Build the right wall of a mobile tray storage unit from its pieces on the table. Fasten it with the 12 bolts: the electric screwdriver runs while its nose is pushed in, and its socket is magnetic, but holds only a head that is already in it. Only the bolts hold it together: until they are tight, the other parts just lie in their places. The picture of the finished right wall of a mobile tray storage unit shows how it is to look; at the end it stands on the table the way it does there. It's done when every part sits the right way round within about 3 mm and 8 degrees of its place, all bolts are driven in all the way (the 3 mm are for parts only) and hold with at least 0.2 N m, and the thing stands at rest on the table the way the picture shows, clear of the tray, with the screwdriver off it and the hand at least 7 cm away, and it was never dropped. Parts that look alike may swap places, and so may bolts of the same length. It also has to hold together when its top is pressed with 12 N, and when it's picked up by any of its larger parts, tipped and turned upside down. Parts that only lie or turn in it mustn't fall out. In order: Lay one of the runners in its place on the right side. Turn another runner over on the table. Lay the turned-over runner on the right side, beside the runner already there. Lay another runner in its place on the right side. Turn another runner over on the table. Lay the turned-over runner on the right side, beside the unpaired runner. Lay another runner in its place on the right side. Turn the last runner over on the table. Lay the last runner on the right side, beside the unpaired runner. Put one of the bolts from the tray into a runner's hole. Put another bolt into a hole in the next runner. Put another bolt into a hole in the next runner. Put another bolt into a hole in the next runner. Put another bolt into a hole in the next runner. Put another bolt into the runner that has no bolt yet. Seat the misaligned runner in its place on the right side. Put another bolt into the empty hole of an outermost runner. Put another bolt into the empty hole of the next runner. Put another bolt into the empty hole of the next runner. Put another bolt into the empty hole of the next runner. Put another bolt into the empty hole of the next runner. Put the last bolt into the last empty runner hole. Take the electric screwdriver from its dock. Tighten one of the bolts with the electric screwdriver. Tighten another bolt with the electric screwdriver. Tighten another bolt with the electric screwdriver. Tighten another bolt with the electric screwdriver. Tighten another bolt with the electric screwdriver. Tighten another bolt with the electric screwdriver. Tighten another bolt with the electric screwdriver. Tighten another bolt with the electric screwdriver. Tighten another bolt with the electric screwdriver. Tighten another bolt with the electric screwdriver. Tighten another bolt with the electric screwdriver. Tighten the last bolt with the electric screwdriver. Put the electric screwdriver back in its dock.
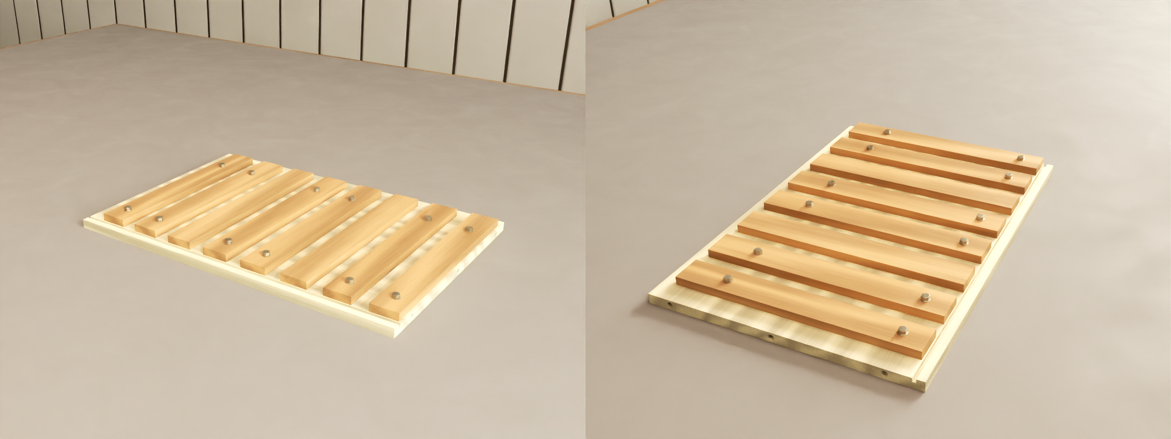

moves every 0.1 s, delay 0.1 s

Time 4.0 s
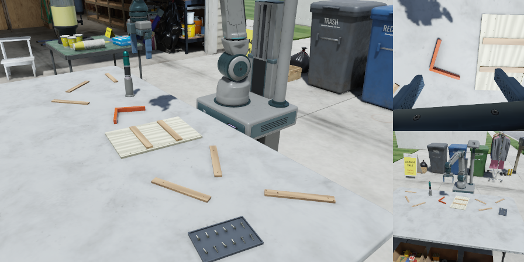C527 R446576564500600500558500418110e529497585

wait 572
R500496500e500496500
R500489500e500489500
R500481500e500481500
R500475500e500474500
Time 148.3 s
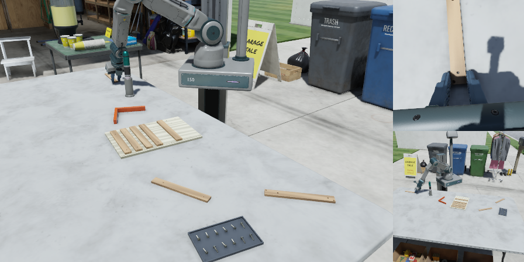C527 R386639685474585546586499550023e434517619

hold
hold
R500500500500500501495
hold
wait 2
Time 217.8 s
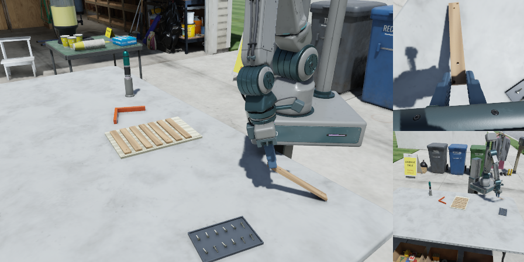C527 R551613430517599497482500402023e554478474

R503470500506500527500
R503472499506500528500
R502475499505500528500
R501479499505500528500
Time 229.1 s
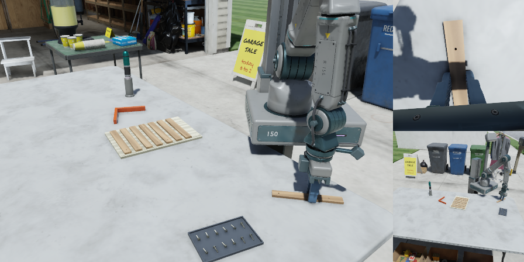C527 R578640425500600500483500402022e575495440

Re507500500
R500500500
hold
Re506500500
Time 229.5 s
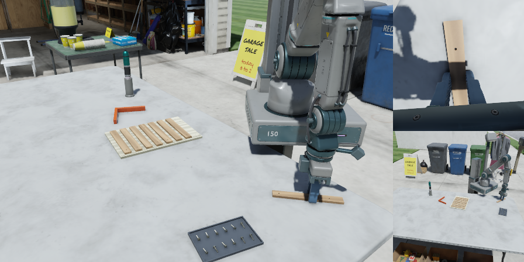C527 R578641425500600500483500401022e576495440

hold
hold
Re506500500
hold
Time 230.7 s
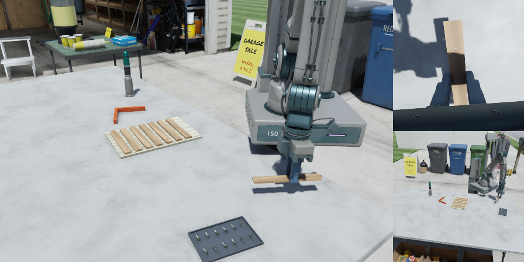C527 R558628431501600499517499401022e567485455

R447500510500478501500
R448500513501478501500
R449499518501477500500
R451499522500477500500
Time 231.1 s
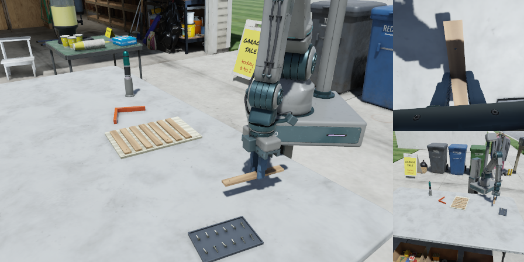C527 R536628436500600500547500412022e551485460

R454499527500478500500
R455499532500479501500
R458499536500479501500
R462500539500480500500
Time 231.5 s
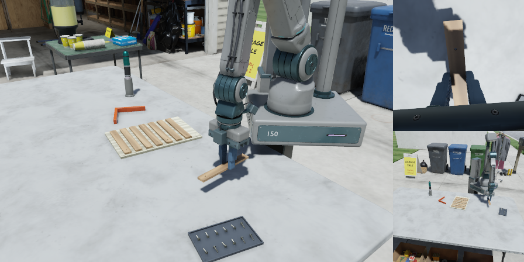C527 R517628449500600500572500431022e537486472

R464500540500480500500
R464500542500480500500
R466499544500480500500
R469499547500480500500
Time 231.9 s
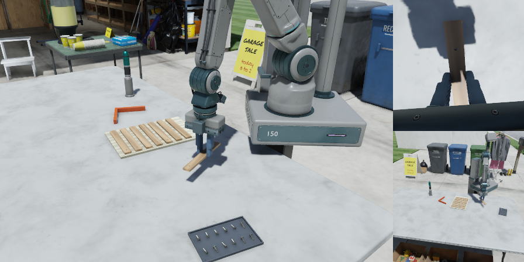C527 R502627467501600499589499455022e527487488

R474500549500480500500
R478502551500479501500e490504544
R483502552500479501500
R489501553501480500500
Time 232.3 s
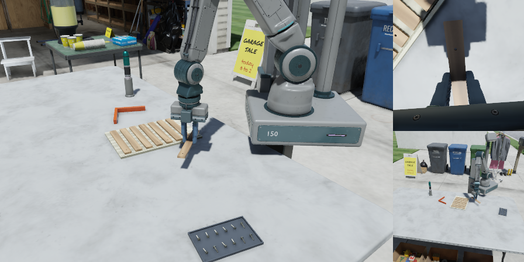C527 R493628488500600499599499483022e523488507

R494500553501480500500
R497499554500481500500
R499499555500481500500
R500501556500481500500
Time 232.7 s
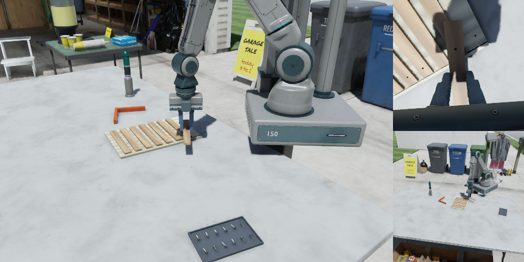C527 R491628510501600500599499512022e526489524

R500502555500480500500
R499502553500481501500
R497507545500482501500
R494516533501484500500
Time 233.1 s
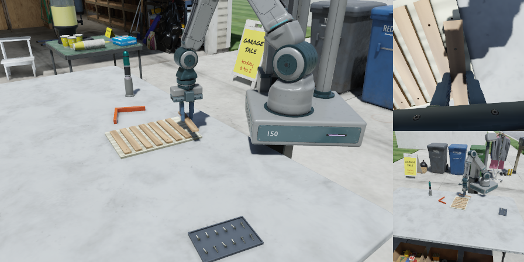C527 R490629532500600499592500538022e531492541

R493519519501488500500
R496515508
R499508502500498500500
R500503500
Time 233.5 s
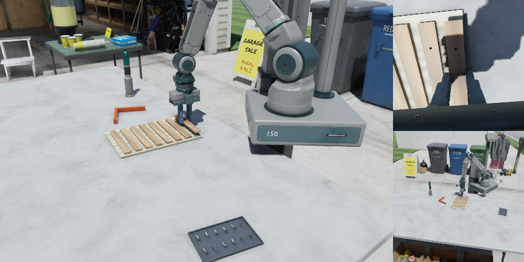C527 R488636537500600500588500548022e527498545

R500501500500500500500
hold
hold
hold
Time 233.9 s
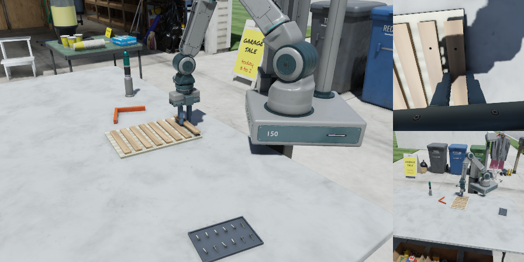C527 R488636537500600500588500548022e526498545

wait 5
R500503501e499503504
R500506502
R500506501
R499505500
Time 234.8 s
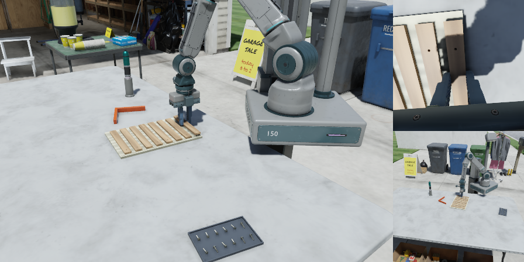C527 R488638537500600500588500548022e526499547

R500504500
R500504500
hold
hold
hold
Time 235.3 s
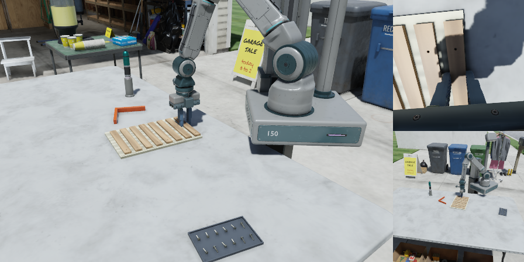C527 R488639537500600500588500548022e525500546

hold
hold
R500501499
R500498500
R500496500
R500496500
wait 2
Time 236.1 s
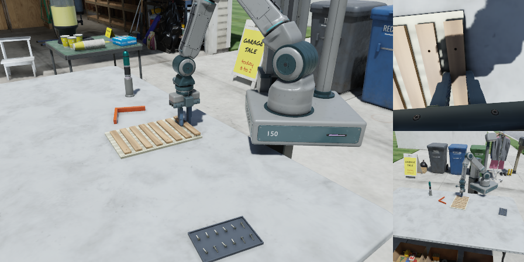C527 R488637537500600500588500548022e526499546

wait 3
R500502500
R500504500
R500504500
R500503500
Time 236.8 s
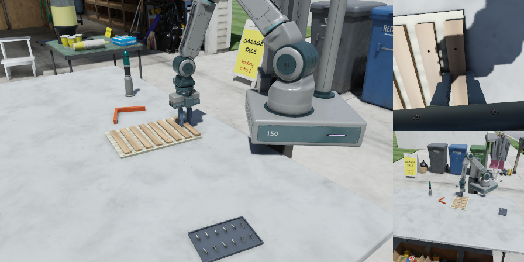C527 R488639537500600500588500548022e525500546

hold
hold
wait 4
R500500499500500500514
R500500499500500500505
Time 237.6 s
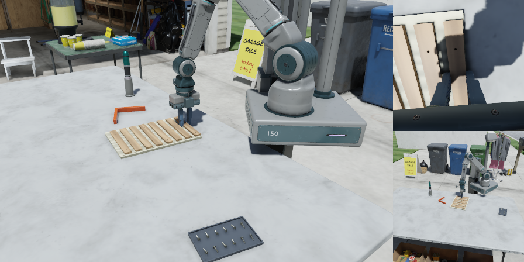C527 R488639537500600500587500548022e525500546

hold
hold
hold
hold
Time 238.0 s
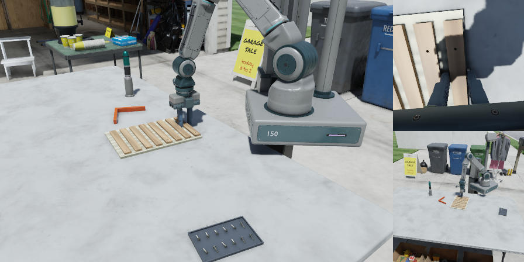C527 R488639537500600500587500548027e525500546

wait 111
R500499500
R500490498501500500500
R500479494502500501500
R498473480504501502500
R494475466506502503500
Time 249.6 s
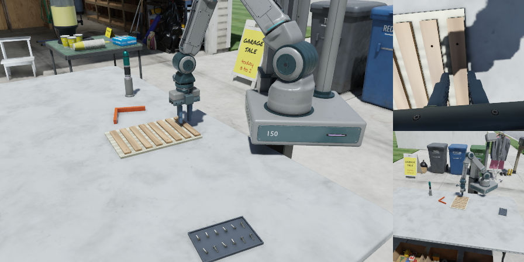C527 R488632534499600503588500548027e528494541

R489484455508502504500
R487493451509502505500
R487498447510502505500e484497437
R489499446510503505500
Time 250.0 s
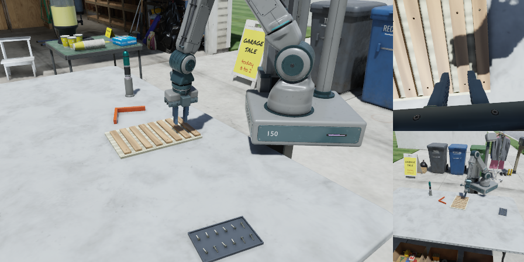C527 R483627514493598516589500545027e523489516

R492499446510503505500
R496499446510503505500
R500499446510502504500
R504498447509502504500
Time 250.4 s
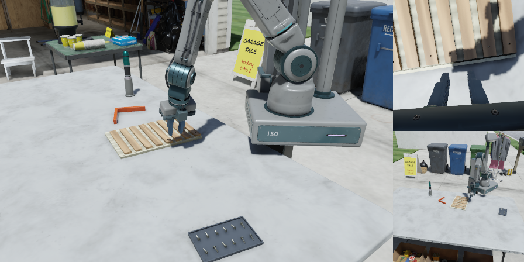C527 R481627491487594530591499542027e521491493

R509498447509503504500e500508459
R514499447509503504500
R517500447509502504500
R518500448508502504503
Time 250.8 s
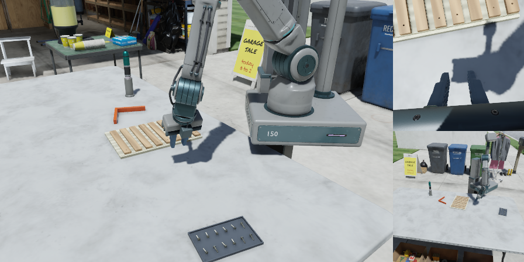C527 R486626469483589543592500538027e521495475

R517500447508502503500
R516501447508502503495e501520462
R515501446508502503500
R514500447508502503497
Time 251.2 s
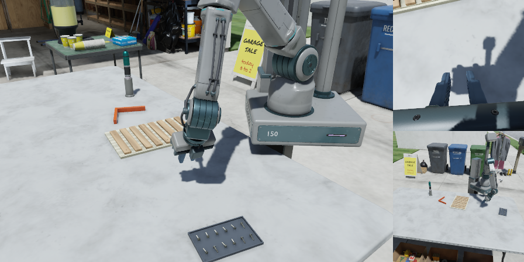C527 R493626447480582553594500535024e523503459

R513500447508502503500
R513500448507501502497
R513500448507501502500e507530466
R512499448507502503497
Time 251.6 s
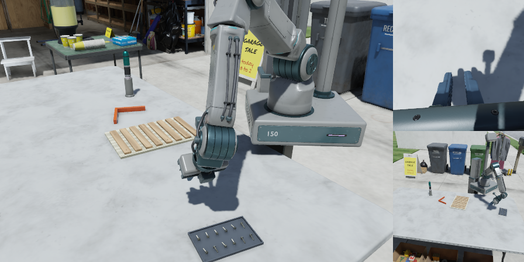C527 R499626425479575562594500533018e526514443

R511499447507502503500
R512499447506502502497
R512501448507501502500
R510504450507501502500
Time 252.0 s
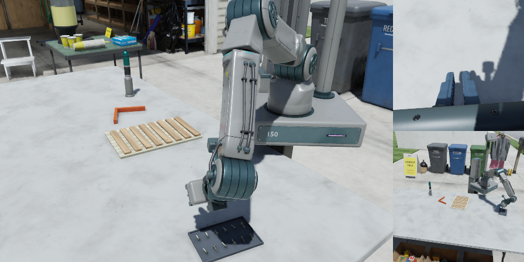C527 R504626403478568570595499530012e532530428

R508513460506501502500
R505521473505501502500
R501522486
R500517494501500501500
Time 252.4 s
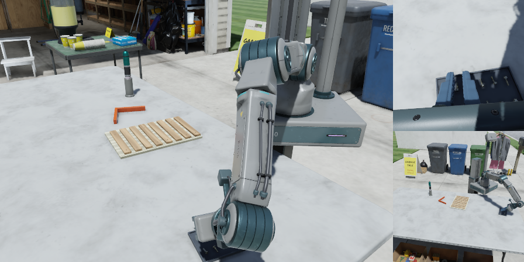C527 R507633390478562575596499529012e537549419

R499509499
hold
hold
hold
hold
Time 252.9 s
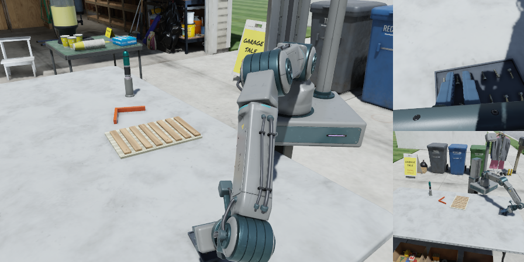C527 R506635390477562575596500529012e538552418

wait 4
R500501500
R499503500500499500500
R498506501
R498506501
R498506501
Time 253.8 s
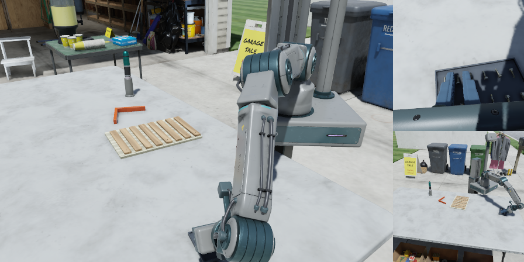C527 R506636390477562575596500530012e538553418

R499504501
R500503500
R500502500
R500501500
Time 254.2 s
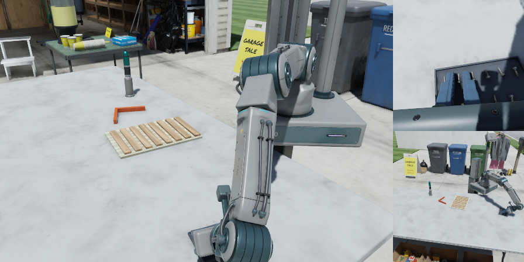C527 R506638390477562575596500530012e538554418

hold
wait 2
R500500500500499500488
hold
hold
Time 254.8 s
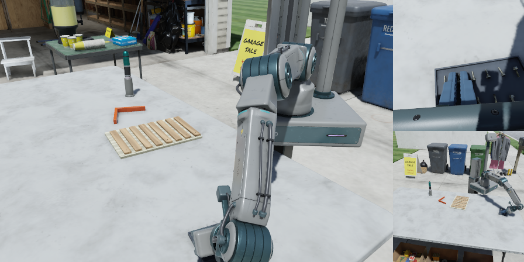C527 R506638390476562575595500530006e538554418

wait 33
R500498500500501500500
R499488502499502500500e494490504
R496477506498503500500
R489470515494508498500
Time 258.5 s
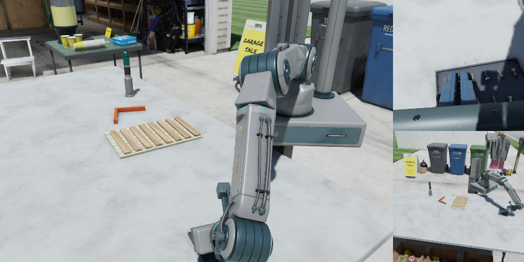C527 R505633391478563575596501528006e536549420

R483472524489514497500
R477481533485519497500
R474492538484521498500
R472498541483521499500
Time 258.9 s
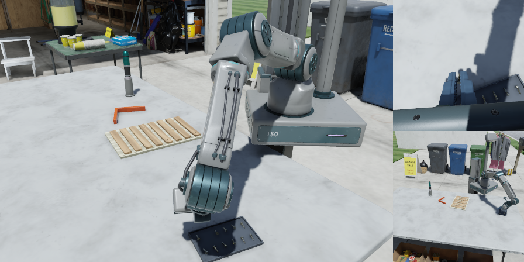C527 R496626404497576564600500504006e523531434

R472498541483521501500
R472498542483521502500e474467552
R472499541483521503500
R471501541484522504500
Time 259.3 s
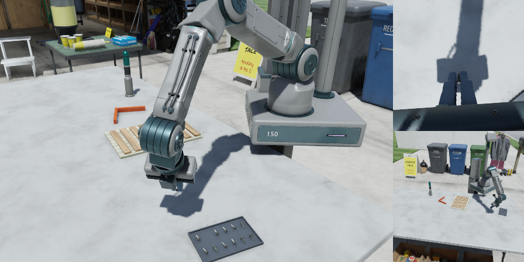C527 R484625421511590542597500474006e513517455

R472501541484522506500
R473501540485521507500
R473500541485521508500
R473499541486521510500
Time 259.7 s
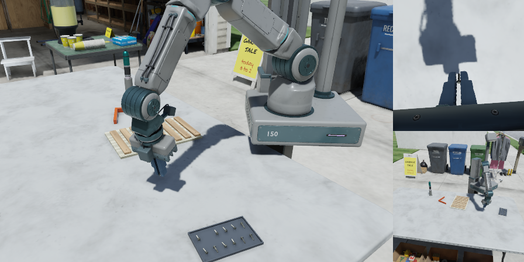C527 R473626438512598517584500445006e510507474

R474498541487521511500
R474498541487521512500
R474499541488521512500
R474500541489521513500
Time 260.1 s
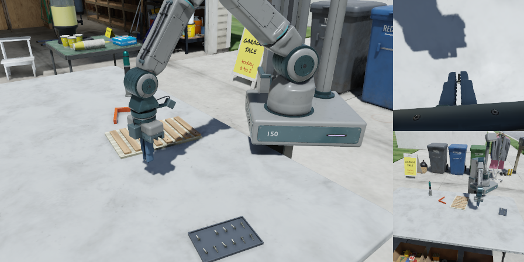C527 R462625455497600497563499423006e511500489

R475500540491521514500
R474500540492521515500
R473500540493521516500
R473500540494521516500
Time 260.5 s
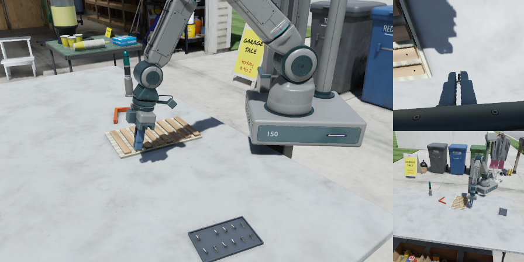C527 R451626472474596489537499407006e513497496

R475502537496521516500
R480510530497518514500
R486518522499513511500
R493519513500507506500
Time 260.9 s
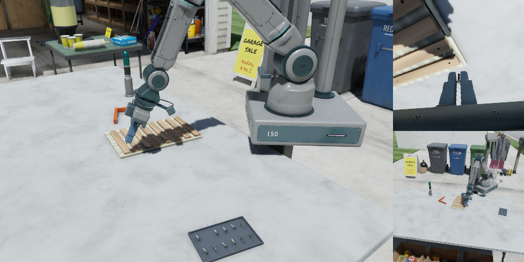C527 R442629485453588493512499401006e511500492

R497514505500503503500
R500507501
hold
hold
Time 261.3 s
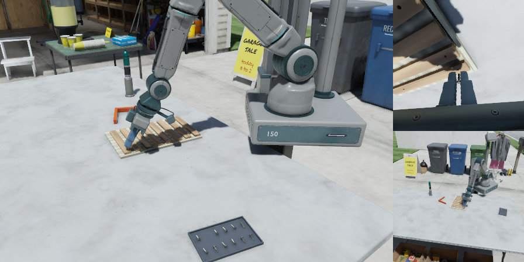C527 R441633486451587495509499400006e509502490

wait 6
R500501500501500500500
R500501500504500500500
R500501500506500500500
R500501499506500501500
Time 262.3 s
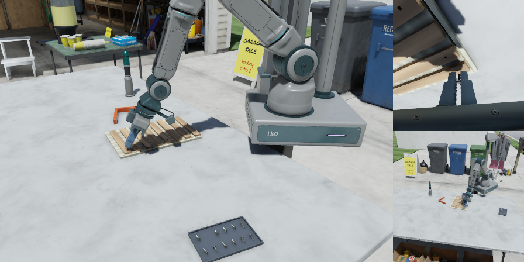C527 R441634486451587498510503401006e509503485

R500501500505500501500
R500502500
R500503500
R500504501
